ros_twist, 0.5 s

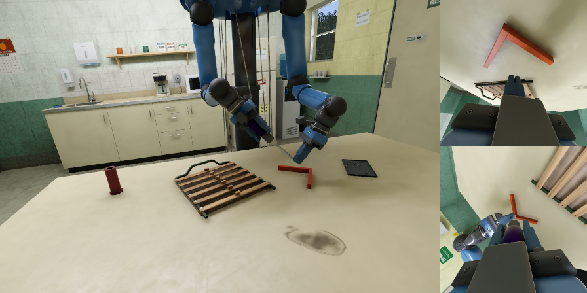R 497 -5 193, 18 65 -74, -29 -69 -67, 40. L 491 129 78, 1 -53 -85, 100 1 0, 2. Base. Camera 1224 -130 412, -94 -4 -33, -2 100 -8

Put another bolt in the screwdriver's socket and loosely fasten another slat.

right_twist: {linear: {x: 0.000, y: -0.001, z: 0.000}, angular: {x: 0.00, y: 0.00, z: 0.00}}
right_gripper: {position: 0.030}
left_twist: {linear: {x: 0.004, y: 0.005, z: -0.001}, angular: {x: 0.00, y: 0.00, z: 0.00}}
left_gripper: {position: 0.000}
cmd_vel: {linear: {x: 0.000, y: 0.000}, angular: {z: 0.000}}
